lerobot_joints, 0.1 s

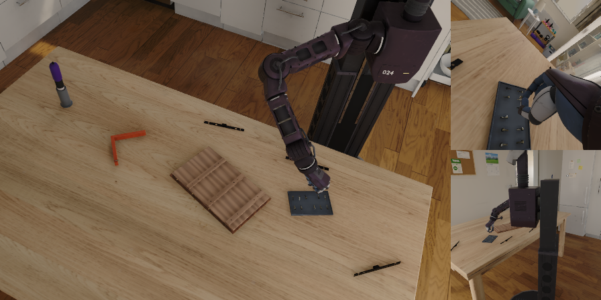R joints 74 69 -105 93 -60 36 116, 442 -268 73, 0 0 -100, 41 91 0, 0, tips 15 34 90, 16 44 91, 6 37 53, -8 36 47, -18 35 43. Torso joints 678. Base. Camera 1180 -642 1208, -62 4 -79, 0 100 6
{"j1.pos": 74.2, "j2.pos": 68.6, "j3.pos": -105.3, "j4.pos": 93.3, "j5.pos": -59.9, "j6.pos": 36.3, "j7.pos": 115.6, "grip.pos": 0, "thumb_x.pos": 14.8, "thumb_y.pos": 33.8, "thumb_z.pos": 90.2, "index_x.pos": 15.8, "index_y.pos": 44.0, "index_z.pos": 91.4, "middle_x.pos": 5.7, "middle_y.pos": 37.4, "middle_z.pos": 53.3, "ring_x.pos": -8.3, "ring_y.pos": 36.3, "ring_z.pos": 47.1, "little_x.pos": -18.4, "little_y.pos": 35.2, "little_z.pos": 43.1, "t1.pos": 677.8, "forward.pos": 0.0, "left.pos": 0.0, "turn_left.pos": 0.0}

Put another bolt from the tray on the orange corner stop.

{"j1.pos": 74.1, "j2.pos": 68.7, "j3.pos": -105.3, "j4.pos": 93.3, "j5.pos": -59.8, "j6.pos": 36.4, "j7.pos": 115.4, "grip.pos": 0, "thumb_x.pos": 15.4, "thumb_y.pos": 38.7, "thumb_z.pos": 87.9, "index_x.pos": 16.8, "index_y.pos": 39.2, "index_z.pos": 88.6, "middle_x.pos": 5.7, "middle_y.pos": 37.4, "middle_z.pos": 53.7, "ring_x.pos": -8.4, "ring_y.pos": 36.1, "ring_z.pos": 47.2, "little_x.pos": -18.1, "little_y.pos": 35.3, "little_z.pos": 43.0, "t1.pos": 677.8, "forward.pos": -0.4, "left.pos": -1.3, "turn_left.pos": 0.0}
